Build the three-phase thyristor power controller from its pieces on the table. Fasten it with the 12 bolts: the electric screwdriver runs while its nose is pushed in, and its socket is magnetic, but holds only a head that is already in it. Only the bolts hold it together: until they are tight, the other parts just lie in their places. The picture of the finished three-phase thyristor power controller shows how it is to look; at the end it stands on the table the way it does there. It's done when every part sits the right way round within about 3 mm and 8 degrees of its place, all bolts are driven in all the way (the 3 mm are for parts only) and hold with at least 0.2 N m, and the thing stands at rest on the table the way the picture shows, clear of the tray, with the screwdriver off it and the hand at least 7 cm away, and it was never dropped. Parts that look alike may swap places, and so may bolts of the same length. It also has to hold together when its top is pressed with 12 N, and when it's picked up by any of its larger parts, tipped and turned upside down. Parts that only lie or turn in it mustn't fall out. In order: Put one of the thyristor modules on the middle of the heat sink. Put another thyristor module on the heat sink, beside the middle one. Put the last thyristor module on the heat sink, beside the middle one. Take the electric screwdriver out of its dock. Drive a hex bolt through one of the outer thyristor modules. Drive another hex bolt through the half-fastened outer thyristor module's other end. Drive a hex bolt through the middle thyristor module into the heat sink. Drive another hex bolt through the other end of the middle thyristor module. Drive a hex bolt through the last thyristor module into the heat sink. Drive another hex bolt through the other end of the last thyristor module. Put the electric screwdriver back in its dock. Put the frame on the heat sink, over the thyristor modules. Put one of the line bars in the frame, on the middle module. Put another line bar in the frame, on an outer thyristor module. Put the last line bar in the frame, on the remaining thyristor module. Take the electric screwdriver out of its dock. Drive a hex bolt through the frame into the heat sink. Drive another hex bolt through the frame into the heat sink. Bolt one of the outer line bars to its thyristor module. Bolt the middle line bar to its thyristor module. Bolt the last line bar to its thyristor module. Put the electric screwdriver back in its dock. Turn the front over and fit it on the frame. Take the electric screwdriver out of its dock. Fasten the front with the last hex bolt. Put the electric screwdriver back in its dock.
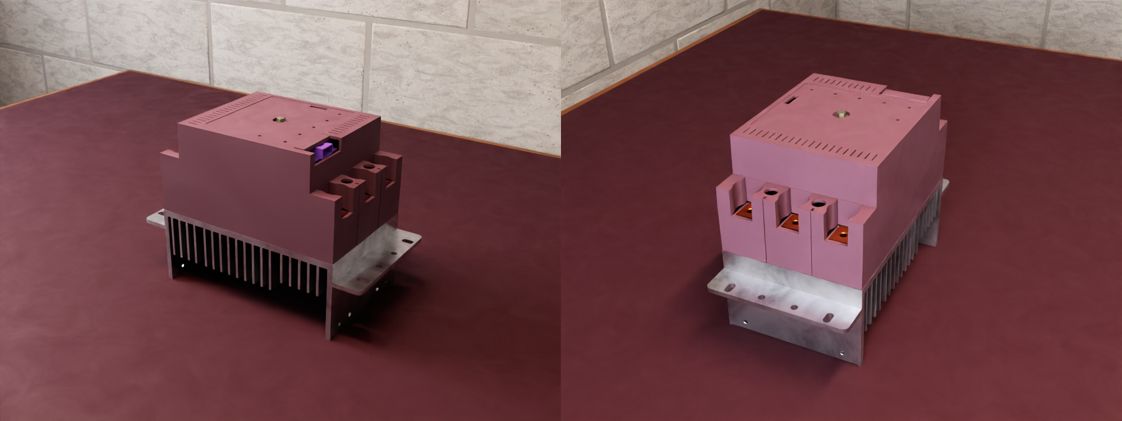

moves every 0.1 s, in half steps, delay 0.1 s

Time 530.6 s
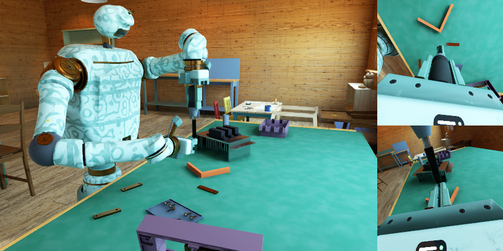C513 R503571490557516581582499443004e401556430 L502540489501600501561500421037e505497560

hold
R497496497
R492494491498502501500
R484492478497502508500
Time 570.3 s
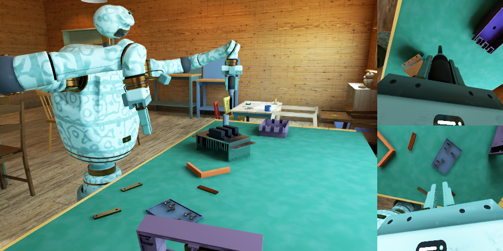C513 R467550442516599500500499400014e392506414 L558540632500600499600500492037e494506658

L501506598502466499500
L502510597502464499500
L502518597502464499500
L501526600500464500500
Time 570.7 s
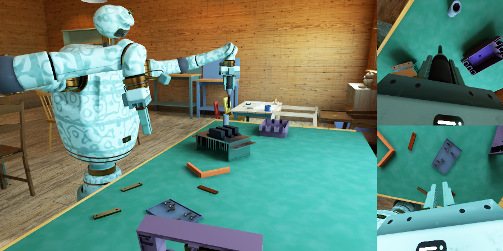C513 R467550442516599499500499400014e392506414 L559542655500600499598500519037e489507663

L502530601500464500500
L503530599502464499500
L504528585504468498500
L505524572502474499500
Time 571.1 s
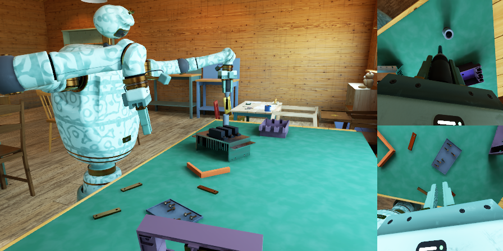C513 R467550443516599499500499400014e392506414 L559550677500600499589500546037e489508663

L502514551502480499500
L502506530502488499500
L502500514502496499500
hold
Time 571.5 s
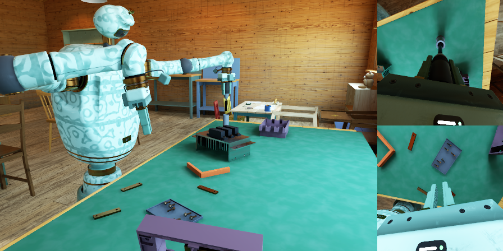C513 R467550443516599499500499400014e392506414 L560553687500600499582500557037e494508659

hold
hold
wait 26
L497500499
L500504500500498500500
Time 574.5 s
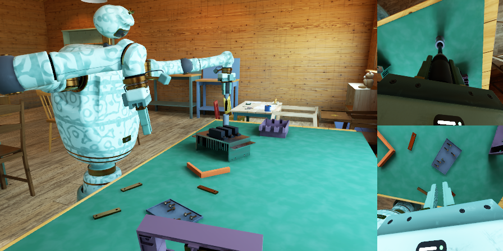C513 R467550443516599499500499400014e392506414 L560553687500600500582500557037e494508658

L500512500
L499520498
L497530499
L498540501
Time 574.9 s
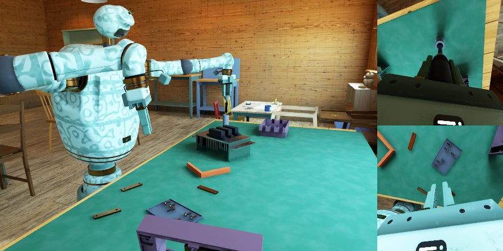C513 R467550442516599499500499400014e392506414 L561557687500600500582500557037e494509658

L498548501
L498550501
L498548501
L500546500
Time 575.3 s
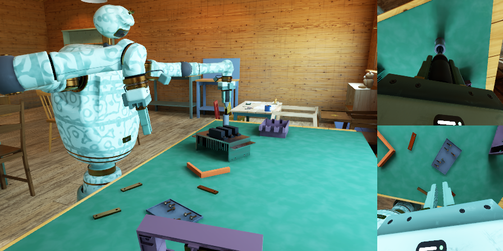C513 R467550443516599499500499400014e392506414 L560568687500600500582500557037e493513659

L500538500
L498528501
L498520501
L498514501
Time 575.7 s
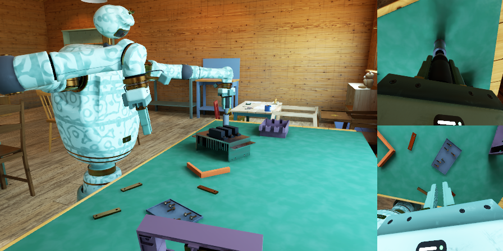C513 R467550443516599499500499400014e392506414 L560577687500600500582500557037e494516658

L497510499
L497508499
L497506499
hold
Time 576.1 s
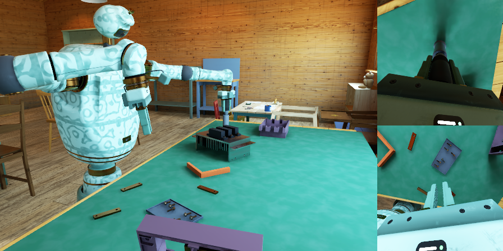C513 R467550443516599499500499400014e392506414 L560581687500600500582500557037e494517658

L500498500
hold
hold
hold
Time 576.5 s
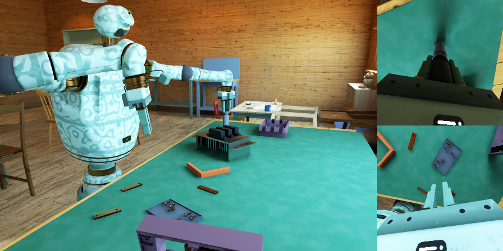C513 R467550443516599499500499400014e392506414 L560581687500600500582500557037e495518658

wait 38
L498498501500500500525
hold
hold
L500500500
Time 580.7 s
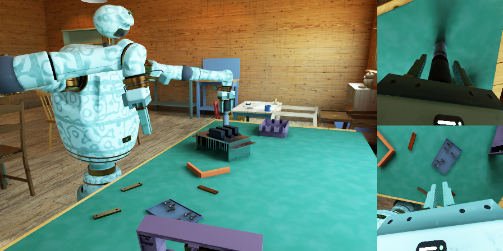C513 R467550442516599499500499400014e392506414 L560581687500600500582500557062e495518658

hold
L498494501
L498488501
L497476499
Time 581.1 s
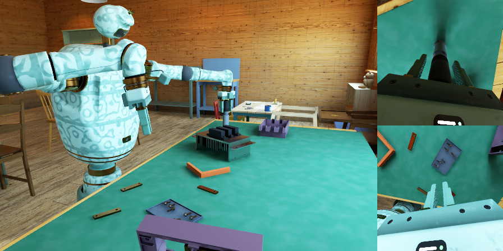C513 R467550442516599499500499400014e392506414 L560581687500600500582500557062e495518658

L499462498
L497450499
L497444499
L496444500
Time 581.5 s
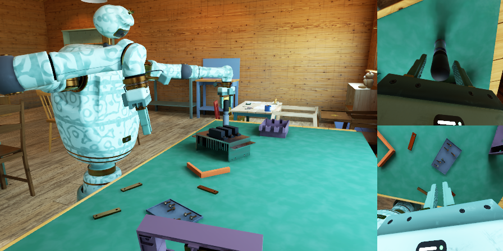C513 R467550442516599499500499400014e392506414 L560573687500600500582500557062e493515659

L495444498
L486448493
L476452484
L467458475
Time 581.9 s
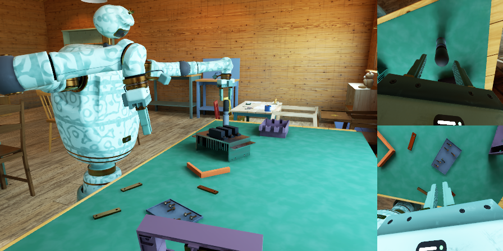C513 R467550442516599499500499400014e392506414 L559561686500600500582500557062e490511662

L461468471
L466478476
L476488484
L488494492
